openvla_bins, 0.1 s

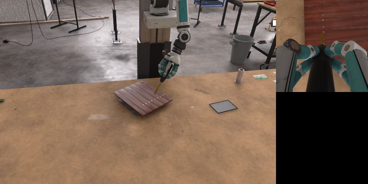R 165 -104 1347, -43 88 19, 20 -11 97, 27, tips 0 -21 144, 20 -6 145, 12 17 145, -13 18 145, -22 -6 144. Base. Camera 864, 0 -83 -56

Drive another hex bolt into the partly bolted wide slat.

126 129 125 116 156 132 20 128 127 128 128 128 128 128 128 128 128 128 128 128 128 128 128 128 128
